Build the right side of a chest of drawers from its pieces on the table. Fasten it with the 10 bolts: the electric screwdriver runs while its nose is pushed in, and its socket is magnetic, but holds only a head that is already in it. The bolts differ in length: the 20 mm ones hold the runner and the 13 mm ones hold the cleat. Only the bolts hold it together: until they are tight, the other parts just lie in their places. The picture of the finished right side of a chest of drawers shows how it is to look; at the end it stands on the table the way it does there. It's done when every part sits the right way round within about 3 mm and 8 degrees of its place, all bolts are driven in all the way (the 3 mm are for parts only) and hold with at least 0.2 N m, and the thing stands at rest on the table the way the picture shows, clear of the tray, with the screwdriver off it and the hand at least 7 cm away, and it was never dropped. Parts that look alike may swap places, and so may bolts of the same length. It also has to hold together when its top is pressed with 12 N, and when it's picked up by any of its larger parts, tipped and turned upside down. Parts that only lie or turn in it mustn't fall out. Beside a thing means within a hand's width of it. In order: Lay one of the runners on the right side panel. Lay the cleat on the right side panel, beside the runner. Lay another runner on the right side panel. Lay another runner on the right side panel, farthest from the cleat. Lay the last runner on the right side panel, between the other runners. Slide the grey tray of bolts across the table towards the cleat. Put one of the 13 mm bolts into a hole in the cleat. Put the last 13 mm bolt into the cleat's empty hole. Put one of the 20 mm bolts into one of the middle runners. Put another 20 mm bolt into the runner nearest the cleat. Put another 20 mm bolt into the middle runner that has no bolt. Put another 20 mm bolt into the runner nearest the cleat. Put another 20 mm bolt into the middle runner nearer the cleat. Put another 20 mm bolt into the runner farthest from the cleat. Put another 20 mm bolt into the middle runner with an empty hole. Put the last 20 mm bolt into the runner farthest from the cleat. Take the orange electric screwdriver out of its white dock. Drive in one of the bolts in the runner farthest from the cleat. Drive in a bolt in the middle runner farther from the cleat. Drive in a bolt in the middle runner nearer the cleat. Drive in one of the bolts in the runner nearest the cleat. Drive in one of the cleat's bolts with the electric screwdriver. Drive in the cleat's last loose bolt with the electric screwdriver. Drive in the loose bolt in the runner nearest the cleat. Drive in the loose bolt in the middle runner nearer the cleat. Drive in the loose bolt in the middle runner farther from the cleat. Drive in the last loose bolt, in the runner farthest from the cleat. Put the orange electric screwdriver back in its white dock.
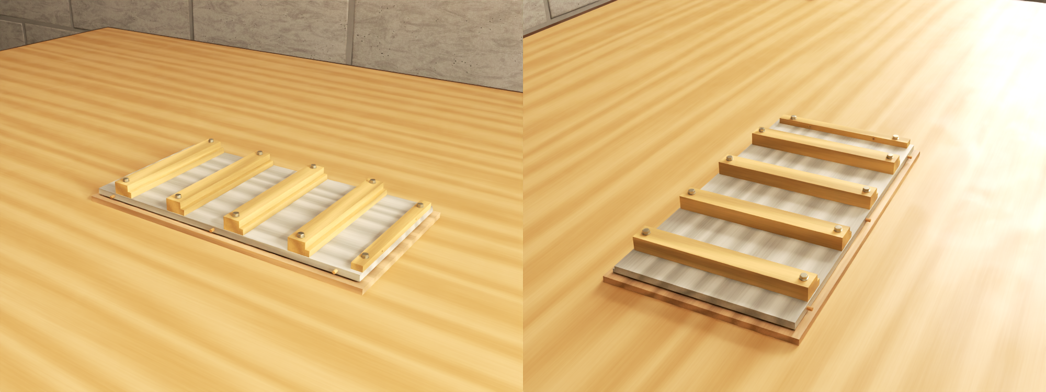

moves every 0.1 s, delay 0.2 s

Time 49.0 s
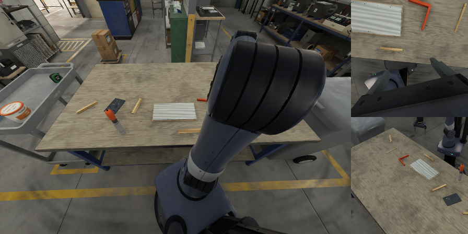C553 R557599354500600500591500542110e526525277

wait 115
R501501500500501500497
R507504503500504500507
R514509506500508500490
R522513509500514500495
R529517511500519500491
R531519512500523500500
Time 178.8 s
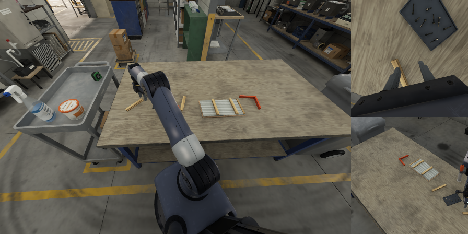C553 R435658415500600499574500432050e477575346

B513533500
B511527500
B508520500
B505514500
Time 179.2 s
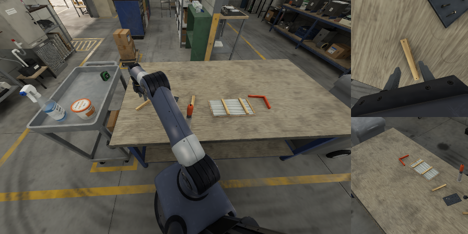C553 R438656414500600499574500433050e480573345

B503508500
hold
hold
hold
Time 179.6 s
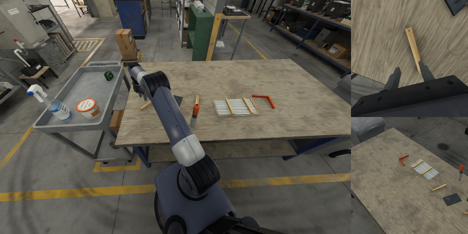C553 R439655413500600499574500433050e481572344

hold
hold
hold
hold
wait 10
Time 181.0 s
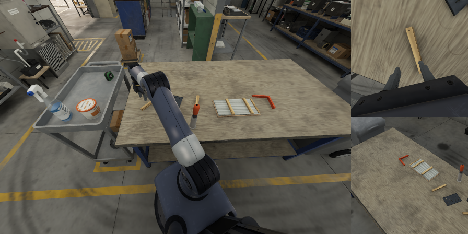C553 R439656413500600499574500433050e481572344

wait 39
R504502499500500500497
R509506497
R514512496500499500494
R519517494501498500500
R518520495501499500496
R512520497
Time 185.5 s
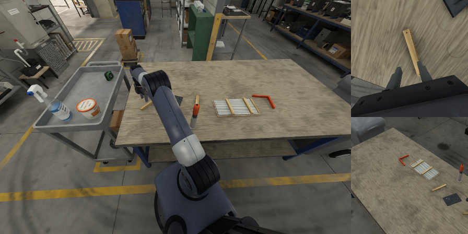C553 R442659413500600499574500433042e483571344

R505517499
R502514499
R501509499
hold
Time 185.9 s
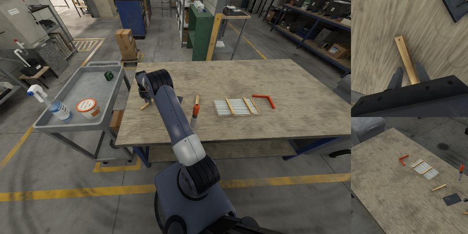C553 R447667411500600500575500434038e484571345

R500500499500500500503
hold
R500499500500500500495
hold
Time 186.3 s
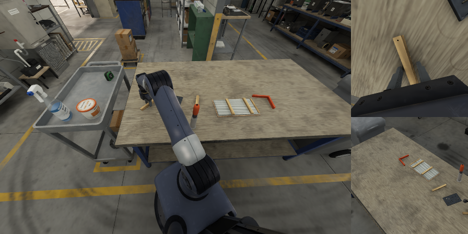C553 R448670411500600500575500434041e484572345

hold
hold
R501499499
hold
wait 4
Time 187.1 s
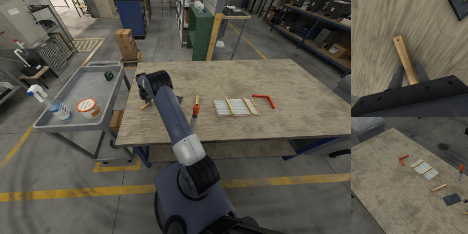C553 R447670411500600500575500434036e484572346

hold
hold
hold
R501499499500500500465
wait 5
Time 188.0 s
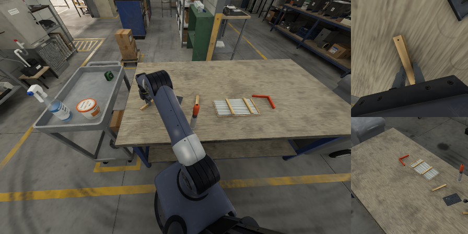C553 R447670411500600500575500434022e484572345

R501495500
R501486500
R510480500500499500500
R526480499500497500500
R541484497500495500500
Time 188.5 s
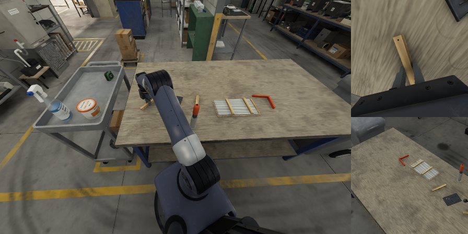C553 R448667411500600500575500434021e484571345

R549488496500494500500
R551491496500494500500
R551492495500493500500
R549493496500492499500
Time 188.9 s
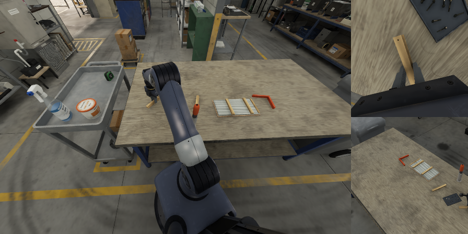C553 R463661410500600500579500439021e493561343

R550492497500492499500
R551493497500491500500
R553494494500491500500
R553495493500491499500
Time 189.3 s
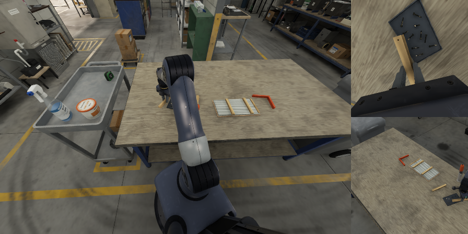C553 R484658409500600500585500448021e504554340

R554495494500490499500
R554495495500490500500
R553496494500490500500
R552496494500490499500
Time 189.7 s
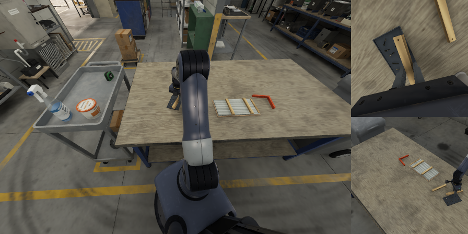C553 R507656407500600500592500461021e515549338

R551497494500490499500
R553498495500491500500
R554500495500491500500
R554500495500491499500
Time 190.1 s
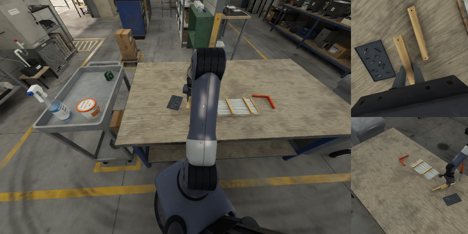C552 R528651407500600500597500475021e524544338

R553499496500491499500
R553499496500491499500
R550501496500492500500
R550503496500493500500
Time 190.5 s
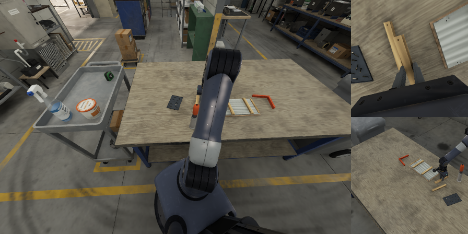C552 R551651406500600500599500489021e535545338

R551503495500494499500
R548505495500494499500
R544508496500495500500
R530512497500497500500
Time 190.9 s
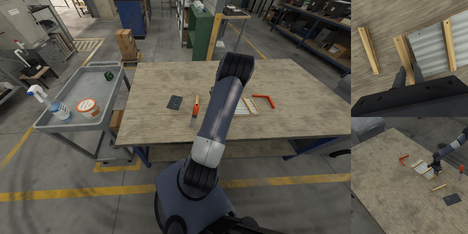C552 R573653404500600500600500500021e545548338

R513514499
R502512500
hold
R499501499
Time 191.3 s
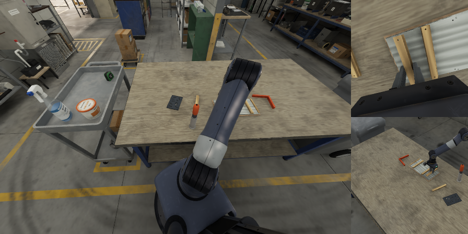C552 R586658403499600500600501505021e553554340

hold
hold
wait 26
R498501501
R496503502500500499500
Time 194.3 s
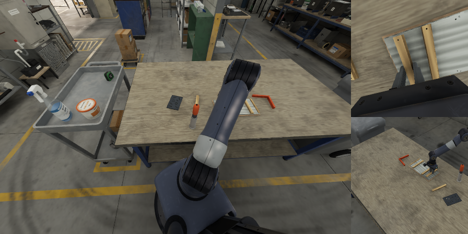C552 R586659403500600500600500505021e553554340

R496504501
R497505500
R498505500
R499503500
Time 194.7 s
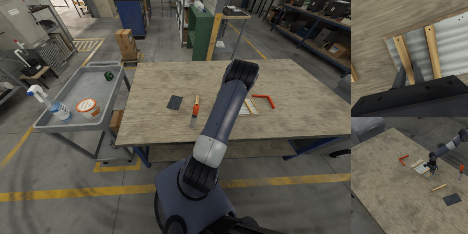C552 R585661403501600500600499505021e552555341

R500502499
R500502499
R500502499
R500502499
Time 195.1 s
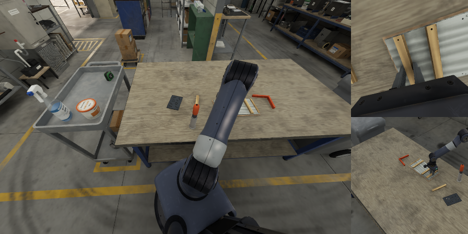C552 R585663404501600500600499505021e553556342

R500502499
R501502499
R500503500
R500502500
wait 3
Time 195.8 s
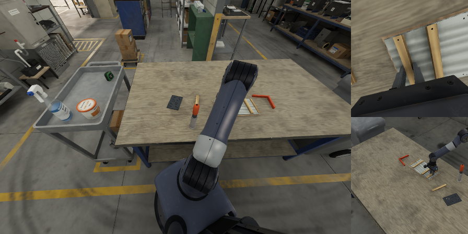C552 R585663404501600500600499505021e553556342

R499501500
hold
R500502499
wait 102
R500502499499500500515
R500501499499500500505
hold
hold
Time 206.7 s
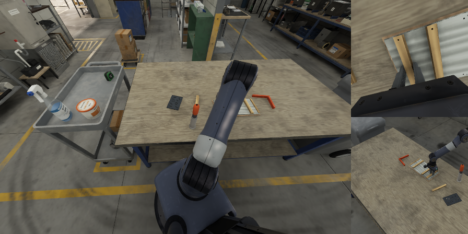C552 R585663404501600499600499505027e553556342

R500499499501500500509
hold
R500497500500500500500
R499491500
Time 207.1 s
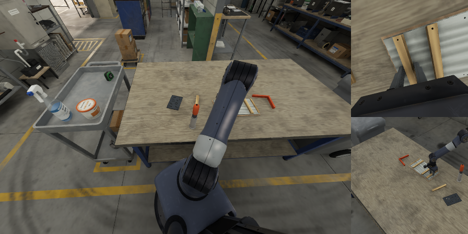C552 R585664403501600500600499505033e553556342

R499483500500500500503
R488479503500501500500
R471480508500503500504
R458482511500505500500
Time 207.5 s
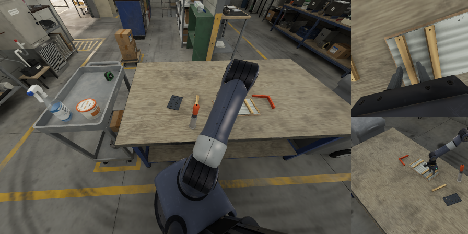C552 R584659404501600500600499505038e552555341

R454486512500507501503
R453491514500508501500
R451496517500508501504
R453498517500508500500
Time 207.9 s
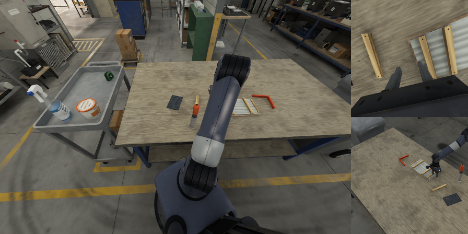C552 R567652409500600500600500496045e544550341

R454500516500507500500
R462501512500505501500
R474501507500503501500
R485500504
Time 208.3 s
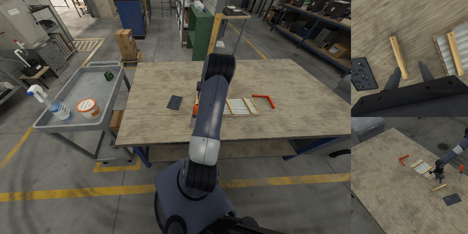C552 R547652417500600499599499485049e534551344

R494500501
hold
R500499499
hold
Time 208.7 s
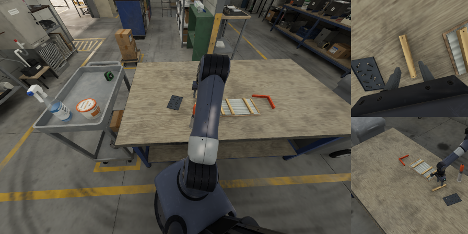C552 R541652418500600499599500483049e530552346

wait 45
R500500499500500500497
R500506500500501500500
R500513501501502500494
R500520502501503500500
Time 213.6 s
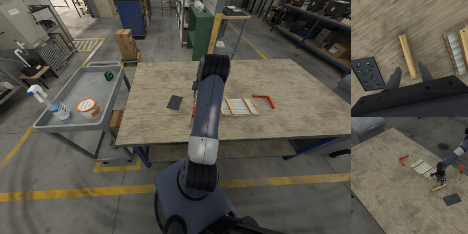C552 R541653418500600499599500483046e530552346

R500524502501504500497
R500522502
R500518500500501500500
R500513500
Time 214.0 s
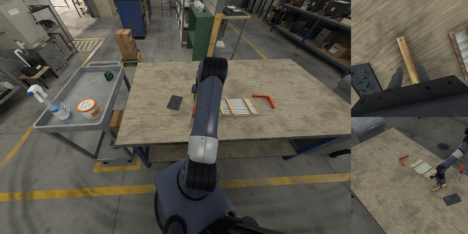C552 R541662419500600500598500479037e531556349

R500511499
R500505499
R500501499500500500503
hold
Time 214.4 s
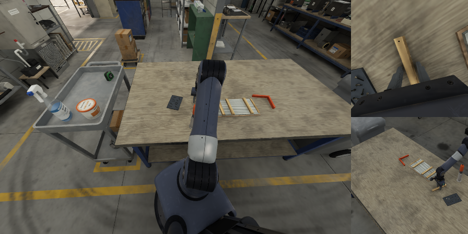C552 R541668419500600500598500478037e531559351

R500499499500500500495
hold
hold
hold
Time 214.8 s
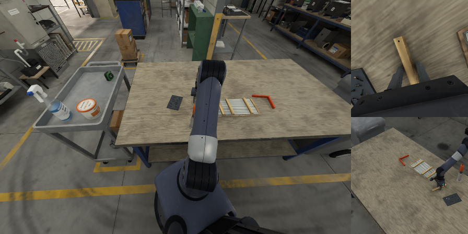C552 R541668419500600500598500478035e531559352

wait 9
R500500499500500500465
hold
hold
R500499500
hold
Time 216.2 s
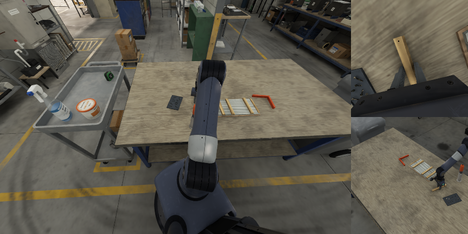C552 R541668419500600500598500478023e531560352

hold
R500497499
R500489499
R505482499
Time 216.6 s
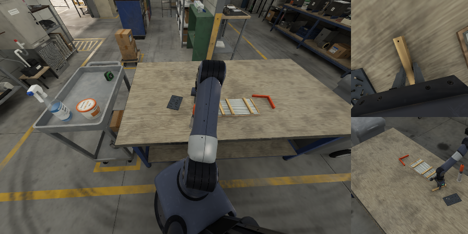C552 R541668419500600500598500478021e531560352

R518480496501499500500
R532482492500498500500
R542484490500496500500
R546486491500495500500
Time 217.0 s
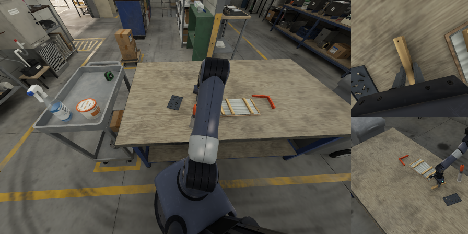C552 R547661418500600500598500479021e533556349

R547488490500495499500
R547490491500495499500
R548491491500495500500
R548493492500494500500
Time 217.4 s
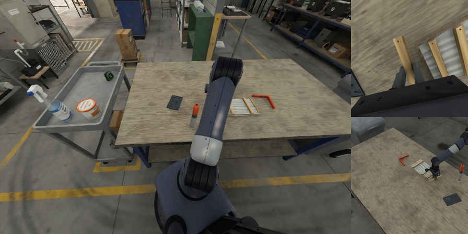C552 R566655414500600500599500486021e541554345

R550495491500494499500
R551498490500494499500
R550500490500495500500
R549501491500495500500
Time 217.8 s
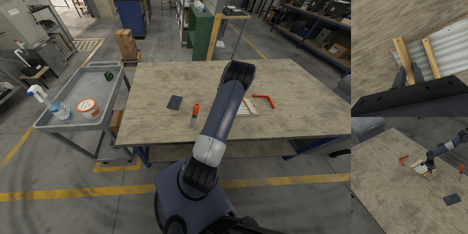C552 R588653411500600500600500495021e552557343

R548501493500495499500
R546502494500496499500
R540507494500497500500
R529512495501498500500
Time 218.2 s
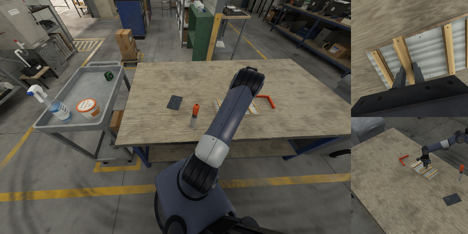C552 R609654407500600500600500503021e563564342

R514514497
R504513498500500499500
R500507499
hold
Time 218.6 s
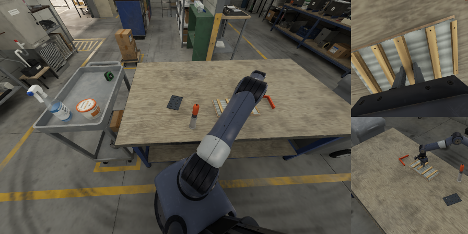C552 R619659406499600501600501505021e570572342

hold
hold
hold
R499499499
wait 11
R500500500
R500502500
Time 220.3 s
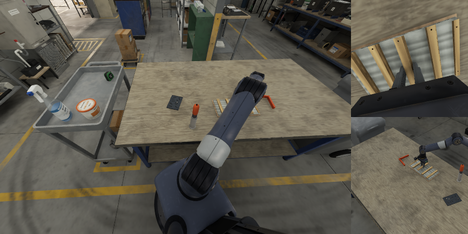C552 R619660406500600500600500505021e570573343

R500503500
R500504500
R500504500
R500503499
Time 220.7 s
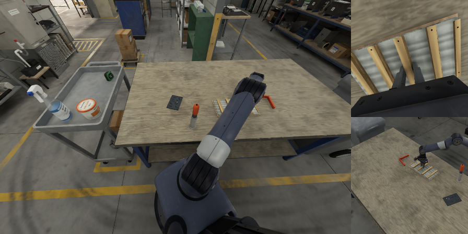C552 R620661406500600500600500505021e571574343

R500502499
R500502499
R500502499
R499502499
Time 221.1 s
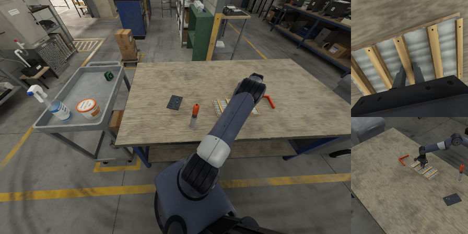C552 R620663406500600500600500505021e571575343

R499502499
R499502500
R500502500500500501500
hold
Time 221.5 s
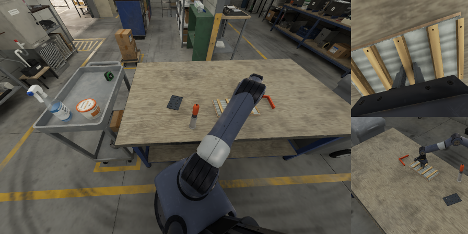C552 R620664406500600500600500505022e571575343

R499502500
hold
R498501500
hold
